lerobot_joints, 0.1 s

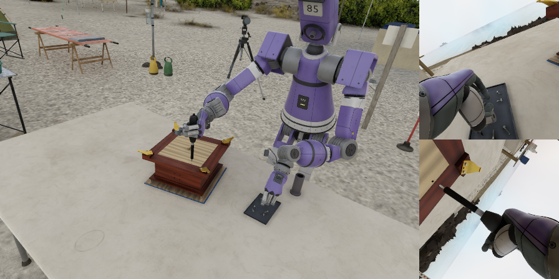R joints 57 34 -37 93 -8 -33 -37, 695 -226 287, 85 -52 -8, 51 86 -8, 0, tips 12 50 118, 20 32 117, 7 41 73, -10 38 71. L joints 32 12 -32 95 -13 -64 59, 522 84 28, 18 -15 -97, -94 -31 -13, 3, tips 18 -34 106, 18 -60 108, 6 -43 74, -10 -40 66. Torso joints 474. Base. Camera 1339 376 763, -71 -50 -49, -61 79 7
{"right_j1.pos": 56.7, "right_j2.pos": 33.9, "right_j3.pos": -37.3, "right_j4.pos": 93.1, "right_j5.pos": -7.9, "right_j6.pos": -33.2, "right_j7.pos": -37.0, "right_grip.pos": 0, "right_thumb_x.pos": 11.8, "right_thumb_y.pos": 50.2, "right_thumb_z.pos": 117.9, "right_index_x.pos": 20.2, "right_index_y.pos": 31.9, "right_index_z.pos": 116.9, "right_middle_x.pos": 6.7, "right_middle_y.pos": 40.8, "right_middle_z.pos": 73.2, "right_ring_x.pos": -9.8, "right_ring_y.pos": 38.2, "right_ring_z.pos": 70.6, "left_j1.pos": 32.1, "left_j2.pos": 12.0, "left_j3.pos": -31.9, "left_j4.pos": 95.3, "left_j5.pos": -13.2, "left_j6.pos": -63.5, "left_j7.pos": 58.9, "left_grip.pos": 3, "left_thumb_x.pos": 17.5, "left_thumb_y.pos": -33.7, "left_thumb_z.pos": 106.3, "left_index_x.pos": 18.2, "left_index_y.pos": -60.3, "left_index_z.pos": 108.2, "left_middle_x.pos": 6.2, "left_middle_y.pos": -43.1, "left_middle_z.pos": 74.0, "left_ring_x.pos": -10.1, "left_ring_y.pos": -40.2, "left_ring_z.pos": 65.7, "t1.pos": 474.3, "forward.pos": 0.0, "left.pos": 0.0, "turn_left.pos": 0.0}

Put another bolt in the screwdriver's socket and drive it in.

{"right_j1.pos": 55.9, "right_j2.pos": 33.5, "right_j3.pos": -37.1, "right_j4.pos": 92.6, "right_j5.pos": -8.5, "right_j6.pos": -32.8, "right_j7.pos": -36.7, "right_grip.pos": 0, "right_thumb_x.pos": 28.5, "right_thumb_y.pos": 69.7, "right_thumb_z.pos": 106.3, "right_index_x.pos": 22.2, "right_index_y.pos": 23.0, "right_index_z.pos": 111.1, "right_middle_x.pos": 6.9, "right_middle_y.pos": 41.0, "right_middle_z.pos": 70.1, "right_ring_x.pos": -9.8, "right_ring_y.pos": 39.2, "right_ring_z.pos": 64.9, "left_j1.pos": 33.1, "left_j2.pos": 12.3, "left_j3.pos": -33.3, "left_j4.pos": 94.5, "left_j5.pos": -13.7, "left_j6.pos": -64.5, "left_j7.pos": 59.7, "left_grip.pos": 3, "left_thumb_x.pos": 17.4, "left_thumb_y.pos": -33.8, "left_thumb_z.pos": 106.0, "left_index_x.pos": 18.2, "left_index_y.pos": -59.9, "left_index_z.pos": 107.9, "left_middle_x.pos": 6.2, "left_middle_y.pos": -43.2, "left_middle_z.pos": 74.0, "left_ring_x.pos": -10.1, "left_ring_y.pos": -40.2, "left_ring_z.pos": 65.8, "t1.pos": 474.5, "forward.pos": 0.0, "left.pos": -0.2, "turn_left.pos": 0.0}
